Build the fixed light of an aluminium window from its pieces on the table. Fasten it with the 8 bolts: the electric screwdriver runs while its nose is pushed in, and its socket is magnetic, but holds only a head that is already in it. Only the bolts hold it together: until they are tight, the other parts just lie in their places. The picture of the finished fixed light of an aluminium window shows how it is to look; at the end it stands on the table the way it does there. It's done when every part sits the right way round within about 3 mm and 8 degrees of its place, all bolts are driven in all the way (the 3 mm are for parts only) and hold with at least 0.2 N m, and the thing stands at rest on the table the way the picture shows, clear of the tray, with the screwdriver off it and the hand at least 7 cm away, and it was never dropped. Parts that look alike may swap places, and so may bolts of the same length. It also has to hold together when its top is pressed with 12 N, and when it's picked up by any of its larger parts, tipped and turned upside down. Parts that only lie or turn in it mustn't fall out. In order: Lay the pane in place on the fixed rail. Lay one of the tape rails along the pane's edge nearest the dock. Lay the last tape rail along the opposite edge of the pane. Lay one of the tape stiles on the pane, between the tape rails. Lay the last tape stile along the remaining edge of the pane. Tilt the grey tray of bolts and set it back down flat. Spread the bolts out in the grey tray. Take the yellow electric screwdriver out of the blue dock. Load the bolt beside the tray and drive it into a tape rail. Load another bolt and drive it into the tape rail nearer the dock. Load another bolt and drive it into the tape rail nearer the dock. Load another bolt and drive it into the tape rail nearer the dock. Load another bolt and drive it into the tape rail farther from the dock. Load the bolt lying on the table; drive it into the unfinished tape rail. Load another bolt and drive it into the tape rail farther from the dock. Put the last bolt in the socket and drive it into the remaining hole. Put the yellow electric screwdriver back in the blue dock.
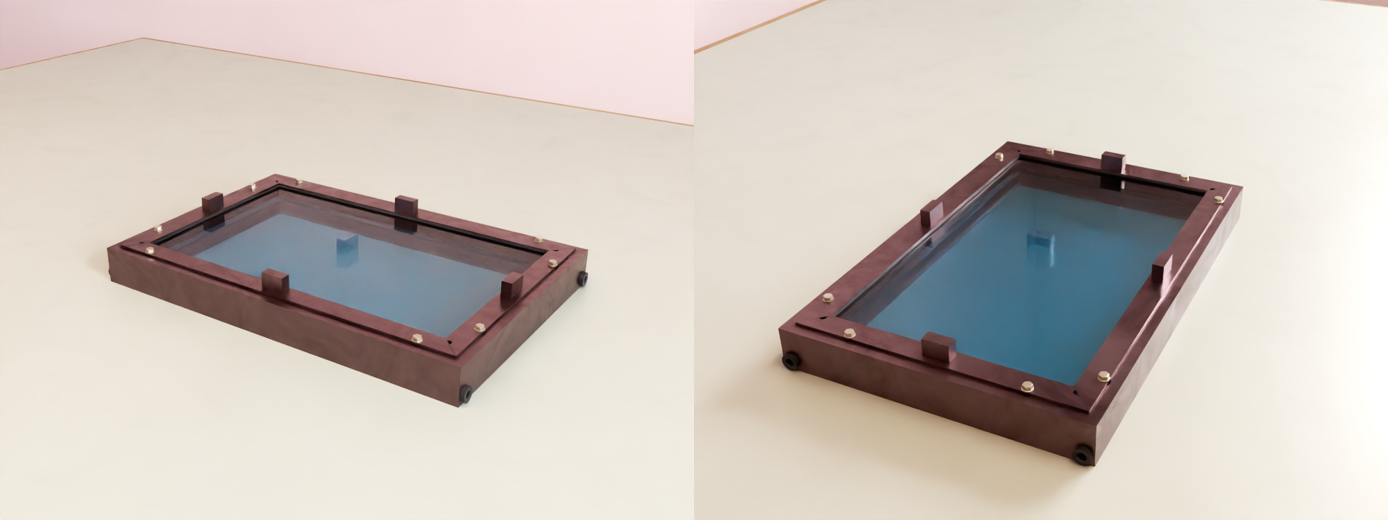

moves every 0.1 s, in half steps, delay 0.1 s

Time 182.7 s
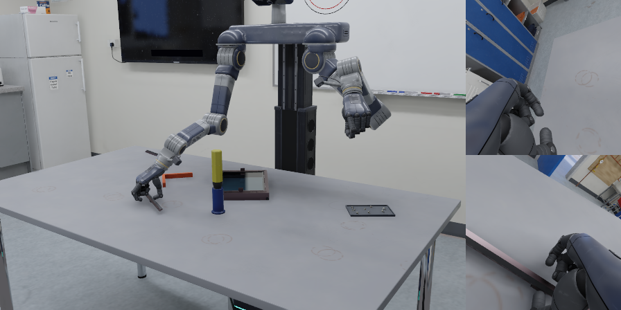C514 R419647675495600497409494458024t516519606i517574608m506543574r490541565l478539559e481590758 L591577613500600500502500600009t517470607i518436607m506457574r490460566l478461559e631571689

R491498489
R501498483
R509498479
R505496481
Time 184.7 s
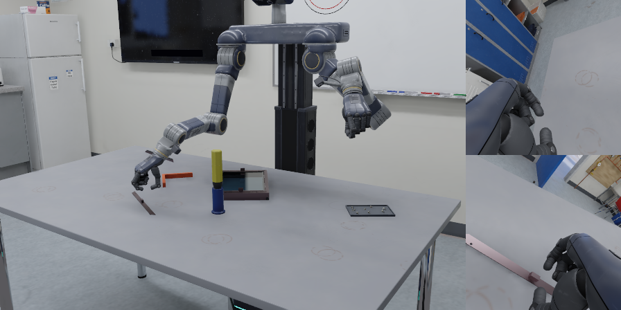C514 R420635674494600497409494458015t517525606i518566608m506543574r490541565l479539559e481590758 L591577613500600500502500600009t517470607i518436607m506456574r490460566l478461559e631571689

Rt500501499i500497499m500500498r500500499l500500499
Rt500502499m500500497r500500497l501500497
Rm500500497
Rt500502501i500502501m500500502r500500502l500500502
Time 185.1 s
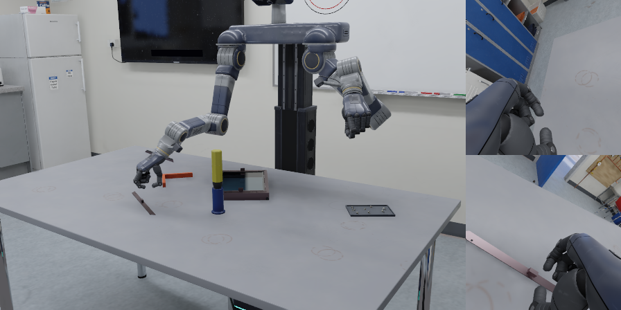C514 R421635675495600497409494458012t517526606i518564607m506543572r490541564l479539558e482590759 L591577613500600500502500600009t517470607i518436607m506456574r490460566l478461559e631571689

Rm500500502r500500502l500500502
Rm500500502r500500502
Rm500501501r500500501l500500501
hold
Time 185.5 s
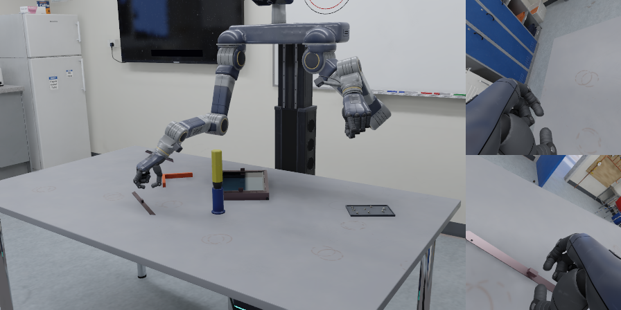C514 R421635675495600497409494458011t517529607i518566608m506543574r490541566l479539559e482590759 L591577613500600500502500600009t517470607i518436607m506456574r490460566l478461559e631571689

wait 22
R498502501
R490512498
R481524495
R472536492
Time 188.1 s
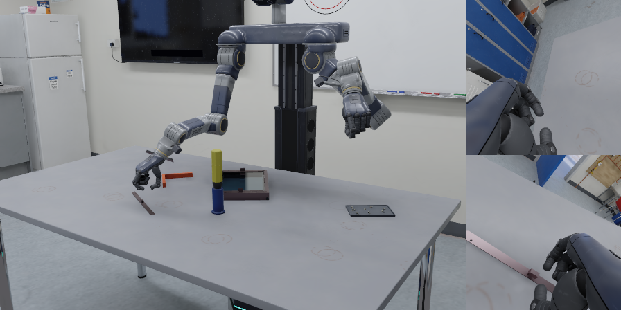C514 R419637674495600497409494458011t517529607i518566608m506544574r490541566l479539560e481590758 L591577613500600500502500600009t517470607i518436607m506456574r490460566l478461559e631571689

R471542493
R481536495
R492528499
R498520501
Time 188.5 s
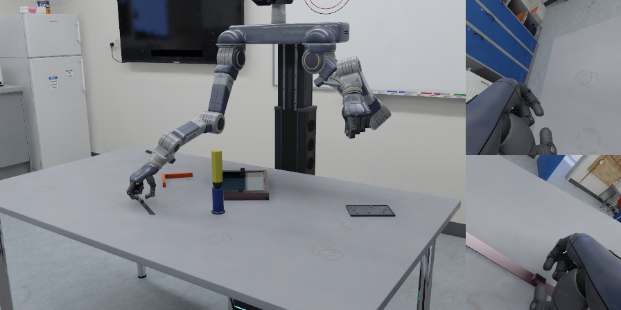C514 R414645672495600497409494458011t517529607i518566608m506544574r490541566l479539560e478587755 L591577613500600500502500600009t517470607i518436607m506456574r490460566l478461559e631571689

R500516503
hold
hold
hold
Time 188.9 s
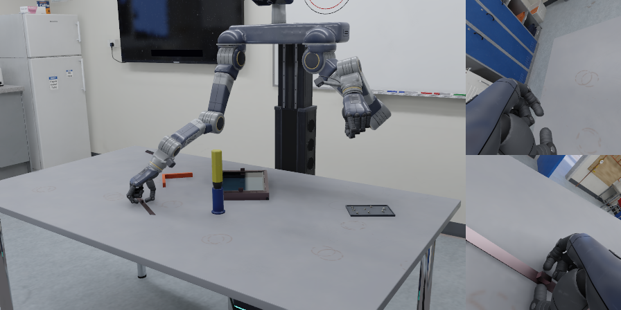C514 R414648672495600497409494458011t517529607i518566608m506544574r490541566l479539560e478587754 L591577613500600500502500600009t517470607i518436607m506456574r490460566l478461559e631571689

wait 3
R500500503
R498500501
R498500501t500505500i500494500
hold
hold
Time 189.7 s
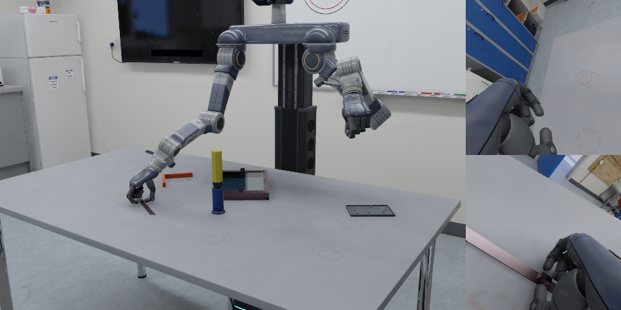C514 R414648672495600497409494458010t517529607i518565608m506544574r490541566l479539560e478587754 L591577613500600500502500600009t517470607i518436607m506456574r490460566l478461559e631571689

Ri501494499
Ri501494500
Rt500498499i500499499
Rt500501498i500498498m500500499r500500499l500500499
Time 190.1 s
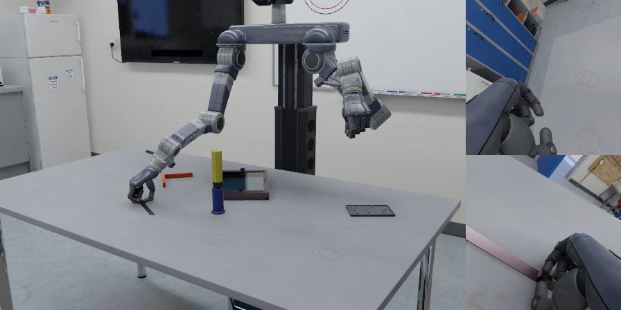C514 R414648672495600497409494458004t517532607i518558609m506544574r490541566l479539560e478587754 L591577613500600500502500600009t517470607i518436607m506456574r490460566l478461559e631571689

Rm500500497r500500497l500500497
Rt501503499i501496499
Rm500500497r500500497
Ri501496498m500500497r500500497l501501498
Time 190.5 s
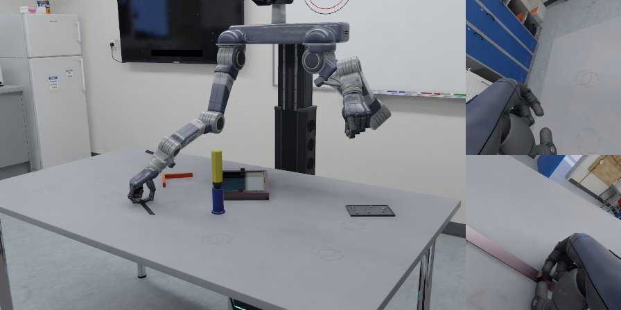C514 R414648672495600497409494458004t517532607i518558608m506544572r490541564l479539557e478587754 L591577613500600500502500600009t517470607i518436607m506456574r490460566l478461559e631571689

Rm500500497l501501498
Rm500500497r500500497l500501498
Rm500500497r500501498l500501498
hold
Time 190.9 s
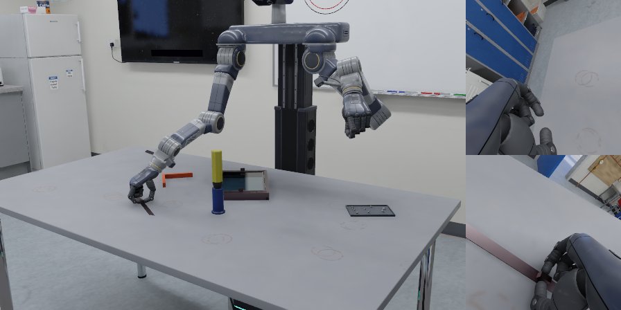C514 R414648672495600497409494458004t518532607i519558608m506544568r490541561l479540555e478587754 L591577613500600500502500600009t517470607i518436607m506456574r490460566l478461559e631571689

Rt499503498
hold
hold
hold
